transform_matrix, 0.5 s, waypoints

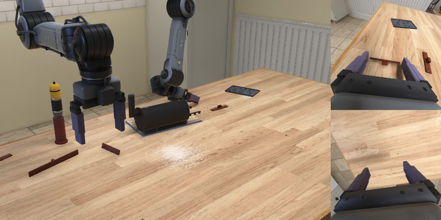R 557 -284 267, 0 0 -100, 0 100 0, 94. L 49 467 29, -7 88 -47, 100 7 0, 94. Base. Camera 1274 -682 647, -71 59 -38, 64 77 -1
right matrix: -1.000 0.002 -0.001 0.557 0.002 1.000 0.000 -0.284 0.001 0.000 -1.000 0.267; gripper: 0.094
left matrix: -0.030 0.997 -0.065 0.049 0.472 0.071 0.879 0.467 0.881 -0.005 -0.473 0.029; gripper: 0.094
base: 0.000 0.000 0.000

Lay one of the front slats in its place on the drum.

left matrix: -0.031 0.997 -0.065 0.049 0.474 0.072 0.878 0.475 0.880 -0.004 -0.475 0.019
